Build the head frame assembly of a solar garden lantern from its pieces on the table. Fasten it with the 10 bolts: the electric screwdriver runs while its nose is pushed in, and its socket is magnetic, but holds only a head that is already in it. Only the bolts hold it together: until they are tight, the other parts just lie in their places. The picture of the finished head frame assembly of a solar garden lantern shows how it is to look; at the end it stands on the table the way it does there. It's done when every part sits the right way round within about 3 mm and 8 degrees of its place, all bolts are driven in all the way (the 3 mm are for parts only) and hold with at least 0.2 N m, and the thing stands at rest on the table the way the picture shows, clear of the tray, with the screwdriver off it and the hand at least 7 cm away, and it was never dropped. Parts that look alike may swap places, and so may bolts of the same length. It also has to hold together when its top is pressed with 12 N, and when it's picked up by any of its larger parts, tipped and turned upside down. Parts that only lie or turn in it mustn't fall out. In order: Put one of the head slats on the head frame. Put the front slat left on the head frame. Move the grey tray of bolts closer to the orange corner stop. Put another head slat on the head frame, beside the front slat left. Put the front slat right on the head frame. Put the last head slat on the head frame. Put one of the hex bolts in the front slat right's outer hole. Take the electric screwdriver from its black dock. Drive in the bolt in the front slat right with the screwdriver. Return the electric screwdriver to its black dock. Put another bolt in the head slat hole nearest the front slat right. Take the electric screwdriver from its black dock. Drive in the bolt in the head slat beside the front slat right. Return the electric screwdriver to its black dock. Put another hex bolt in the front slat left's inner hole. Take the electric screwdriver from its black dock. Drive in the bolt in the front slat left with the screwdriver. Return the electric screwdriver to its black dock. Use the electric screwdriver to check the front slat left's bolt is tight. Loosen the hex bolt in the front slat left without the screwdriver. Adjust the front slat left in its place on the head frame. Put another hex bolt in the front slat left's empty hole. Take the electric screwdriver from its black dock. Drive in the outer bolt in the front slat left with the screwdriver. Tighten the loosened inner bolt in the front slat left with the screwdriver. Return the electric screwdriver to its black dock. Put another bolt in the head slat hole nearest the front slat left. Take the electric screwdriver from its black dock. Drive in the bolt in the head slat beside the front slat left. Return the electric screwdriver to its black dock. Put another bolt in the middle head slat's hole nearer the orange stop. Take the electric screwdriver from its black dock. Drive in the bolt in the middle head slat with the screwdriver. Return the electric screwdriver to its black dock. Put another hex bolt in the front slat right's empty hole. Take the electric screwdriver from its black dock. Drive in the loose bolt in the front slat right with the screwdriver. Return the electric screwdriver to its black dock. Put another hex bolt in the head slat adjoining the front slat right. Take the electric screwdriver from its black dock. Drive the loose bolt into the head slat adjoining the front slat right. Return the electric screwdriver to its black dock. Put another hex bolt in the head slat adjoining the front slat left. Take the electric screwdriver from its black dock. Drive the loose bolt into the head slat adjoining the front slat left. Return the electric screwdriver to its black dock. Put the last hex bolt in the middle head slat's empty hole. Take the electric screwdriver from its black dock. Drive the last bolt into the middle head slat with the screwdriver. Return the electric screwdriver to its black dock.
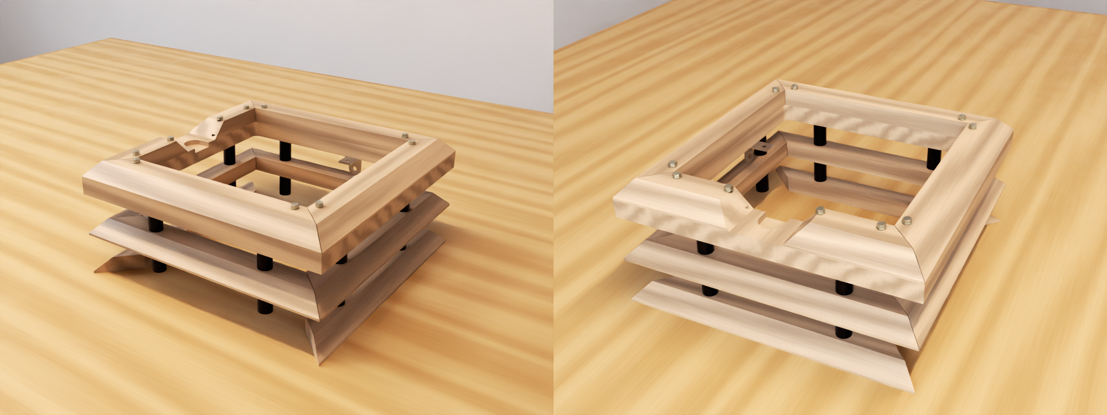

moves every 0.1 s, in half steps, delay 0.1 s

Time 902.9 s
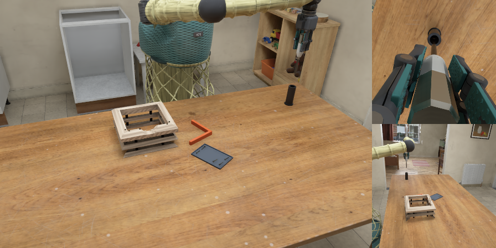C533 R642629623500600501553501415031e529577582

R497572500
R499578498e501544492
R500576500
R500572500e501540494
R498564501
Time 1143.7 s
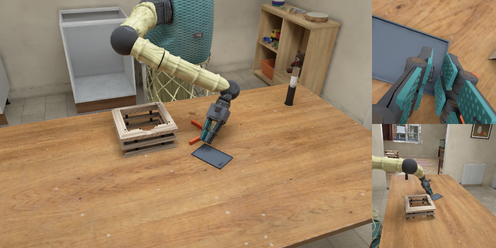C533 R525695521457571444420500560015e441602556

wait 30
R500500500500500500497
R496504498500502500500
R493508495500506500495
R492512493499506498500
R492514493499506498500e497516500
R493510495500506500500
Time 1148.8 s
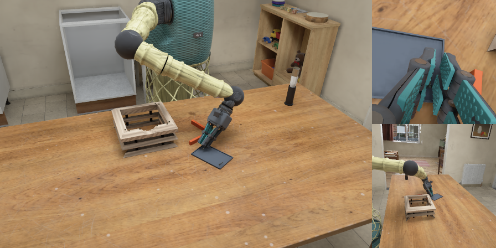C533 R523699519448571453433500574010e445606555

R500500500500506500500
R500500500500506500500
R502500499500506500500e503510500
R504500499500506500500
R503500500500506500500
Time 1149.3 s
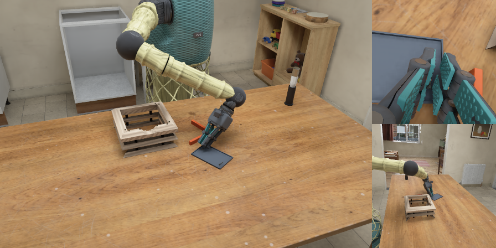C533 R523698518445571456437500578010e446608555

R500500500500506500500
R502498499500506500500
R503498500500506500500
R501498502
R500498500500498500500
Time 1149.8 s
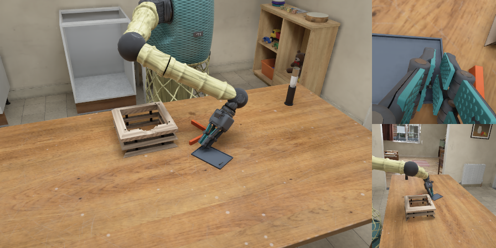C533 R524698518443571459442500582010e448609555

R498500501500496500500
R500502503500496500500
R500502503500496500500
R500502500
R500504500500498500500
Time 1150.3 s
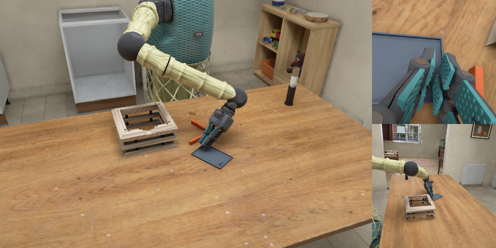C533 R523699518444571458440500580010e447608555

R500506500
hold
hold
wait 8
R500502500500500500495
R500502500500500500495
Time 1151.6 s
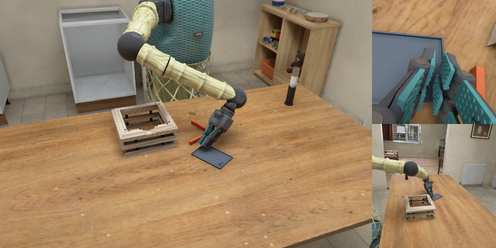C533 R523699518444571457439500579010e447608555

hold
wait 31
R500496500
R500488500
R500470500
R498452501
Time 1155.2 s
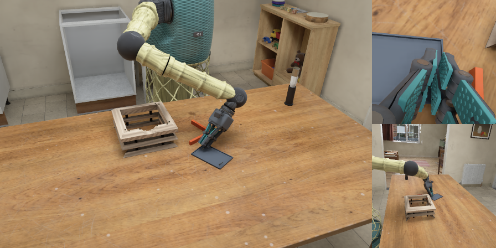C533 R523698518444571457439500579006e447608555

R496432498501498502500e496436501
R489418493505496503500e501404504
R478414489513492507500e493392511
R463422486522486511500e479402515
R445436480527480514500
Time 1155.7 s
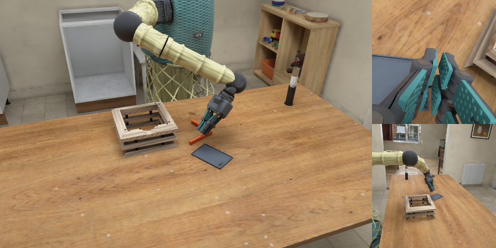C533 R520679516444572459435493576006e445589556

R433458477532474518500
R427480474537472517500
R428490471537472517500e444492510
R428494471537470517500
R425496474538470515500
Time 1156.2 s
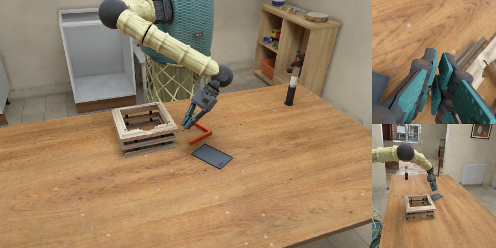C533 R502671510442575467422462551006e432577560

R424496479538470515500e446496513
R426496485538468515500
R428498491540466514500
R431496497541466513500e449500516
R430496505543464512500
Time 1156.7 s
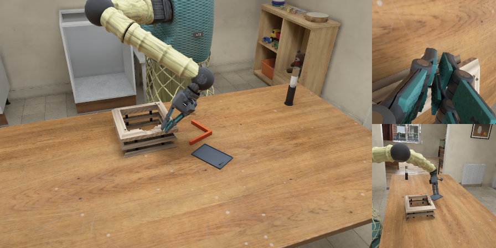C533 R481670505441577478420441508006e418576564

R432498511543464512500
R436498523543464512500
R442498534544464510500e451502519
R447496543543466509500
R447498548542466507500
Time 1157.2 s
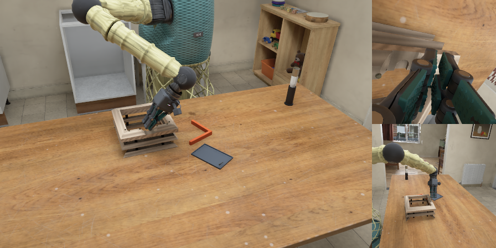C533 R464670511439578489432441457006e404575569

R450498556541466506500e446504526
R456496564541468503500e452496526
R459494567541470503500e465478526
R461494570539470504500e472468525
R464494567538470503500e475468526
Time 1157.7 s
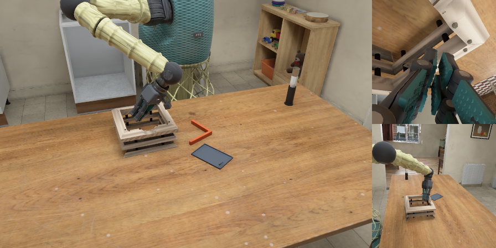C533 R451669527438579499453462420006e391574576

R465494565538470500500e476468524
R467496560536474499500e479468525
R468496556531476500500
R475500549527480501500e481486518
R479506540523484500500e494476512
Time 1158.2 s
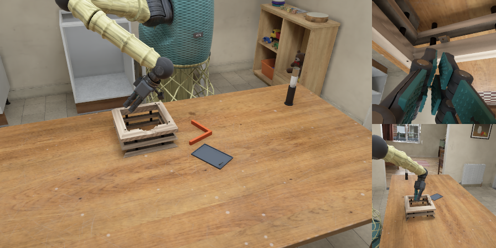C533 R442668543437577508476490403006e383567583

R486518527516490500500
R494526515508496501500
R498524504
R500516500
R501508502500500500500
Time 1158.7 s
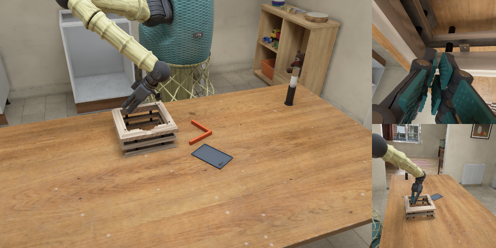C533 R439674547437577511483500402006e383565583

R501502502
hold
hold
hold
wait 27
R497498503494500499500
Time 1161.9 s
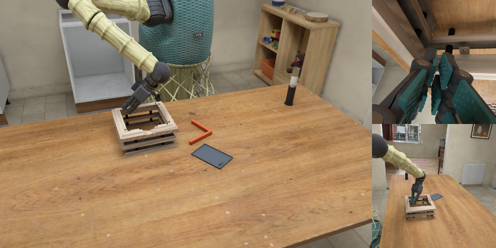C533 R439674548437577511483500402006e384565583

R493498503488498502500
R490498503
R490498503496500501500
R488498502
R488498502
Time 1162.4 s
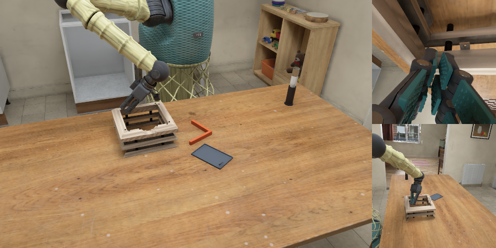C533 R437674548436577507483495402006e381565585

R490500503
R491500502
R494500502
R496500501
R497504500
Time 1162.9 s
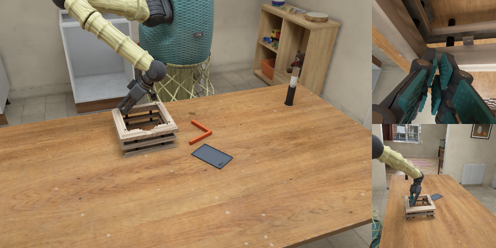C533 R434674548436577507483494402006e378566587

R498506501
R500506503
R501506502
hold
R500504500
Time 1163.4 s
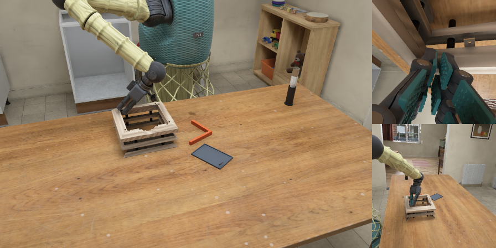C533 R434676548436577506483494402006e379566586

hold
R500502500
R500502500
R500504500
hold
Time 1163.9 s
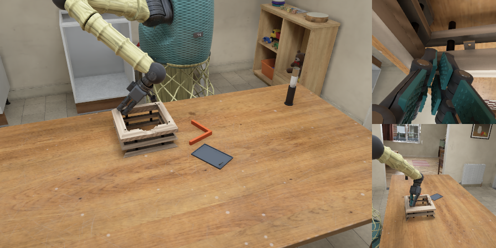C533 R434677548436577507483494402006e379566586

hold
hold
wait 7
R500500500500500500505
hold
hold
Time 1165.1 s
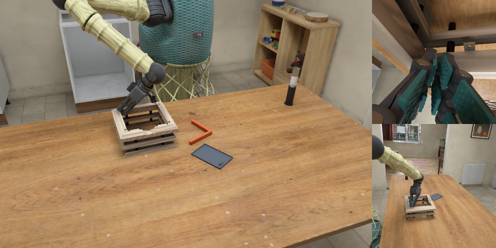C533 R434677548436577507483495402007e379566586

R501498502
hold
hold
hold
hold
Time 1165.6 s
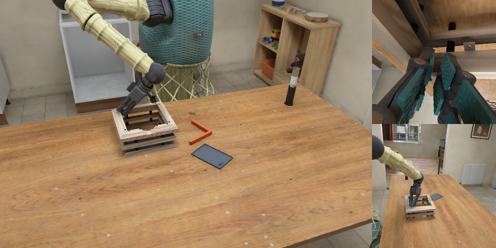C533 R434677548436577507483495402011e379566586

hold
hold
hold
hold
hold
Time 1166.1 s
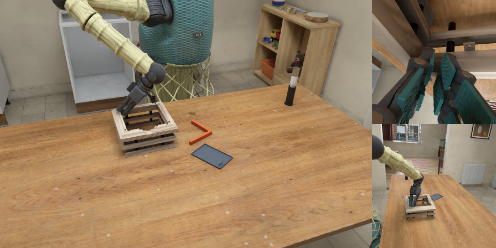C533 R434677548436577507483495402011e379566586

hold
hold
hold
hold
hold
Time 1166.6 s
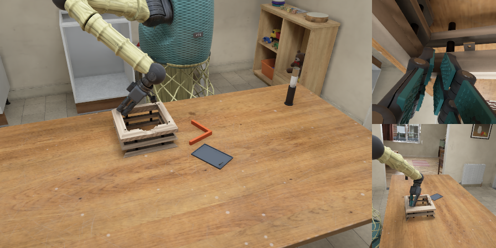C533 R434677548436577507483495402011e379566586

hold
hold
hold
hold
hold
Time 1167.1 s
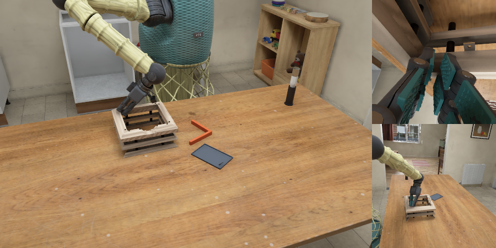C533 R434677548436577507483495402011e379566586

hold
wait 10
R501492502e496504501
R501484502
R511472504
R525464508502498499505
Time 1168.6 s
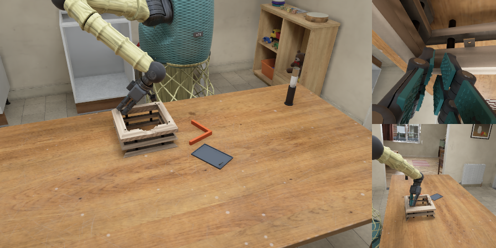C533 R434675549436577507483495402011e378567586

R544468516502496496500e515484496
R559480522503496495500
R574486528505494493500e542482479
R588484532505494491500
R596482536504492489500e554480474
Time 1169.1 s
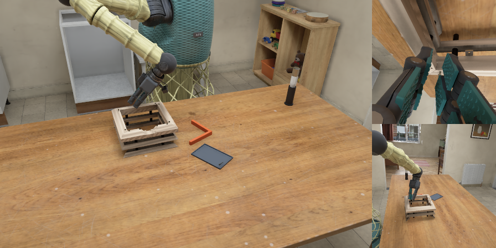C533 R449669554440580506487498401016e384562584

R600482538504492489504
R600484538505492491500e564480474
R601482536507494489506
R601482536506494488500e565482476
R601484536504492489500
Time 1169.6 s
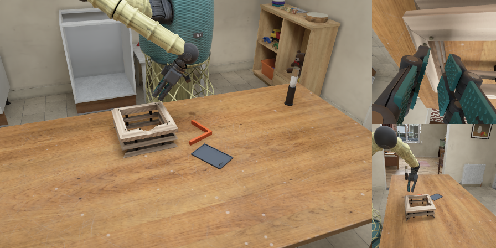C533 R475664563447584506494503400023e401555577

R603486535504492489500e570486479
R605488534506492488505
R600490535506492488500e569492483
R599490536503492487500
R599488536503492487500e570494485
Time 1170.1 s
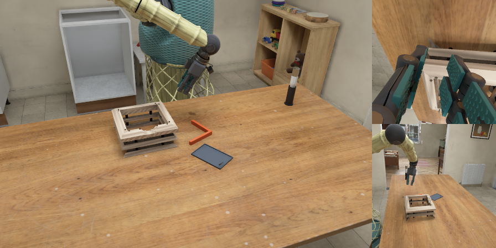C533 R502660572454589505502506400028e421551571

R601486536504492489504
R601486536504492489500e574496489
R603486538504490489500
R600486538503490487500e573496495
R601486539503492487505
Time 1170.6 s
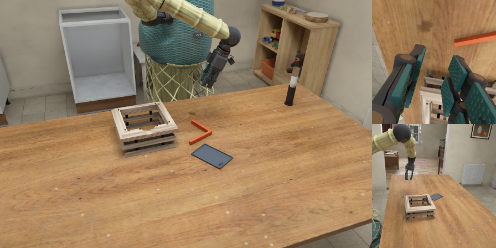C533 R529657582462593503512508401032e442548569

R598486539503492487500e571500499
R600484538503492487500
R603484538503490487500e575502504
R605484538502490490504
R604484537502490490500e579504508
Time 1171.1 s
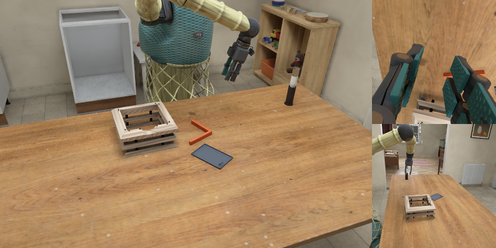C533 R555653592471596503521509403041e463547569

R604480537501492489503
R601482536503492487500e571506512
R601486536503490487500
R603488535501490489500e574510515
R605484534500490487504
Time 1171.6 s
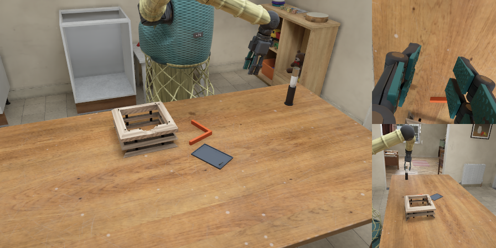C533 R583648602479598502530509405044e484548572

R603486535500490487500e572510519
R600486538500492487500
R600488535500492490500e571512525
R600486532500490490505
R599486533498490488500e570514529
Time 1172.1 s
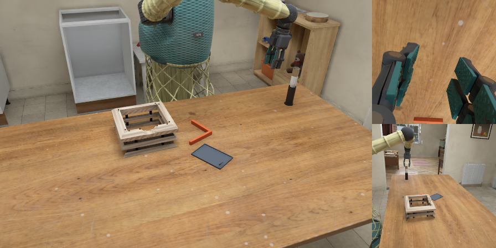C533 R609644611488599501538506408052e504550578

R596484533498490488500
R588486532500492490500e560514529
R579488528500492490500
R567492523500494490500
R556494519499494493503e538512521
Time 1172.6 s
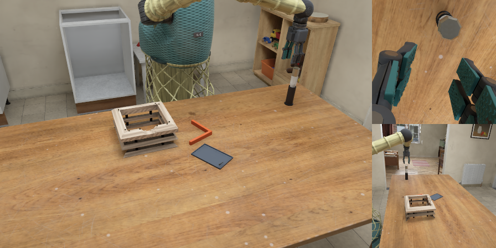C533 R633641620496600500546502411053e522554587

R545506515499496496500
R536524512499498496500
R522544508499498496500
R507556505e512530496
R500566500
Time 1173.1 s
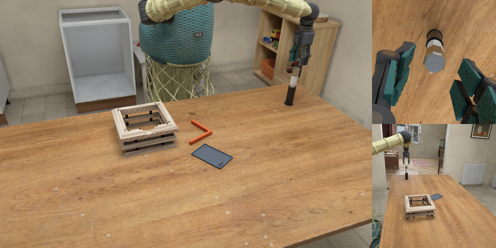C533 R642647623499600500549500413056e530558591

R497572500500500500503
R500568500e509534492
R500562500500500500494
R499552498
R500542500499500498489
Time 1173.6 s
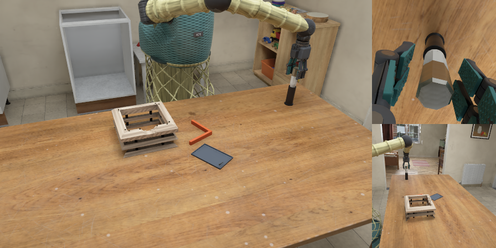C533 R642665623499600500549500413049e534567589

R500528500
R500516500e499514496
hold
hold
hold
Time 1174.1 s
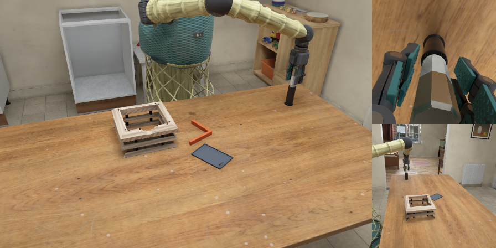C533 R642670623500600500549500413046e535571589

hold
hold
R500500500
hold
R500500500500500500460
R500500500500500500460
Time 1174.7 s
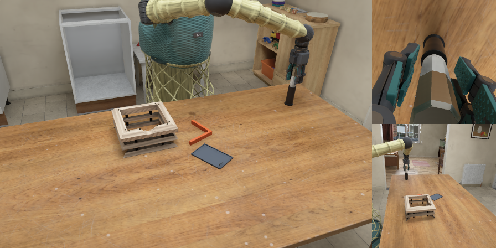C533 R642670623500600499549500413046e535571589

R500500500500500500460
R498500501500500500490
R498500501500500500490
R498500501500500500490
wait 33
R498494501
R498486501
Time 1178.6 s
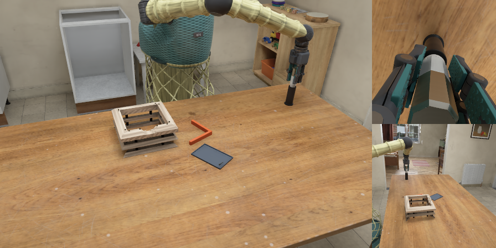C533 R642670623500600499549499413031e534570589

R498468501
R500450500
R501430502e487468503
R500414503
R501406502e485458507
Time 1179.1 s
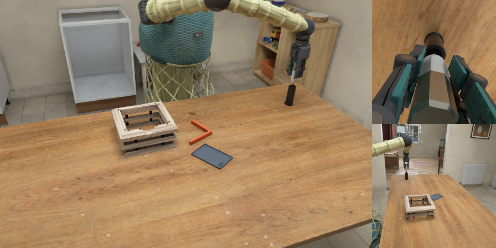C533 R642661623500600500549500413031e533565590

R501410504
R494422499501502502500
R481432492501504502500e473466496
R462450485500506500500
R442472480500508500500
